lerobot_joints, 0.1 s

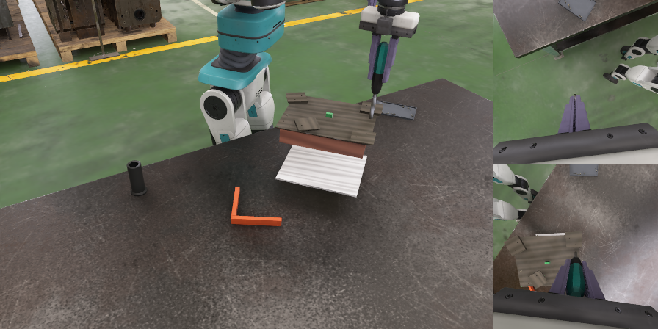R joints 106 45 -97 68 -82 98 -60, 556 -354 315, 0 -1 -100, 99 -13 0, 27. L joints 68 73 -54 110 -91 107 -15, 398 391 261, 0 1 -100, -76 -65 0, 2. Torso joints 399. Base. Camera 673 -1458 802, -33 73 -59, 91 41 0
{"right_j1.pos": 106.2, "right_j2.pos": 45.2, "right_j3.pos": -97.0, "right_j4.pos": 67.5, "right_j5.pos": -81.5, "right_j6.pos": 98.4, "right_j7.pos": -60.2, "right_grip.pos": 21, "left_j1.pos": 68.1, "left_j2.pos": 73.2, "left_j3.pos": -53.7, "left_j4.pos": 109.8, "left_j5.pos": -91.2, "left_j6.pos": 106.9, "left_j7.pos": -15.0, "left_grip.pos": 1, "t1.pos": 398.8, "forward.pos": 0.0, "left.pos": 0.0, "turn_left.pos": 0.0}

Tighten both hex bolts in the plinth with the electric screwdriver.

{"right_j1.pos": 106.3, "right_j2.pos": 45.1, "right_j3.pos": -97.0, "right_j4.pos": 67.3, "right_j5.pos": -81.5, "right_j6.pos": 98.7, "right_j7.pos": -59.7, "right_grip.pos": 0, "left_j1.pos": 68.2, "left_j2.pos": 73.3, "left_j3.pos": -53.7, "left_j4.pos": 109.9, "left_j5.pos": -91.2, "left_j6.pos": 106.9, "left_j7.pos": -15.0, "left_grip.pos": 0, "t1.pos": 398.7, "forward.pos": 0.0, "left.pos": 0.0, "turn_left.pos": 0.0}
